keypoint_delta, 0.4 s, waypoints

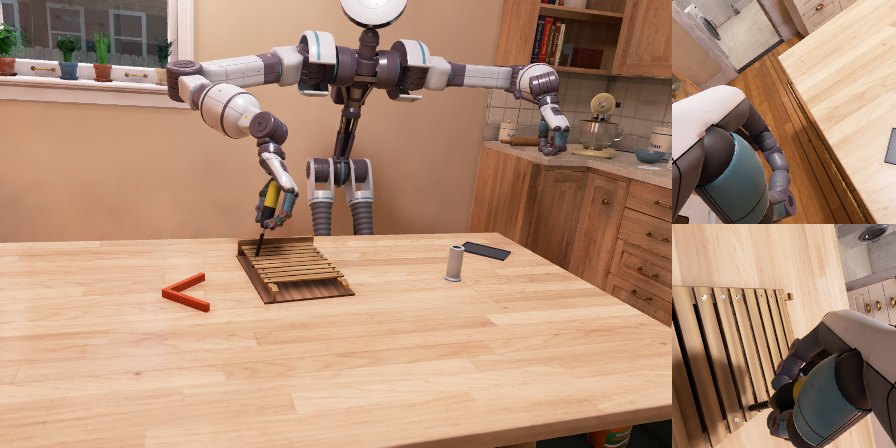R -156 405 1345, -39 87 -30, 79 15 -60, 20, tips 22 39 152, 33 80 154, 9 80 154. L 718 234 1729, 0 100 0, -29 0 96, 0, tips 24 -50 133, 28 -64 135, 9 -54 88. Base. Camera 539, 2 29 96, 100 -8 0

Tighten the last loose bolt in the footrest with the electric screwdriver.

R496474490519510511492504525t503522493i498489497m500488495 L500500501500499499500499499t500499500i500500499m500500500 B500500500
